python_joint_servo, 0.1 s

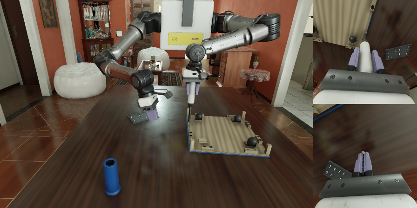R joints 49 36 -63 89 -113 76 -31, 552 -178 92, 6 27 -96, 97 -26 -1, 2. L joints 88 15 -107 100 84 -73 -93, 464 -5 182, 2 0 -100, 0 -100 0, 30. Torso joints 376. Base. Camera 1295 -159 466, -92 -1 -39, -1 100 1
right.servo_j([0.857, 0.637, -1.091, 1.551, -1.974, 1.328, -0.545])
right.gripper.move(0.002)
left.servo_j([1.542, 0.261, -1.875, 1.748, 1.466, -1.273, -1.628])
left.gripper.move(0.030)
torso.move(0.376)
base.move(0.000, 0.000, 0.000)

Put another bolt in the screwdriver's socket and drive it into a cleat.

right.servo_j([0.734, 0.693, -0.982, 1.591, -1.799, 1.116, -0.737])
right.gripper.move(0.000)
left.servo_j([1.536, 0.265, -1.876, 1.752, 1.453, -1.259, -1.624])
left.gripper.move(0.001)
